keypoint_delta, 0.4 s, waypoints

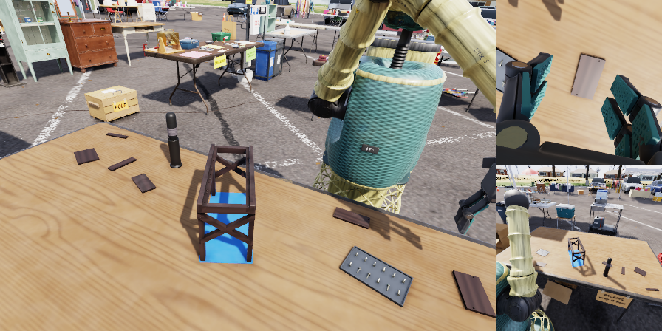R 540 404 431, 0 100 1, 93 0 -37, 70. Base. Camera 564, 3 53 85, 100 -5 0

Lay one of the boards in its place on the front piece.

R516623449497499494500500501 B500500500
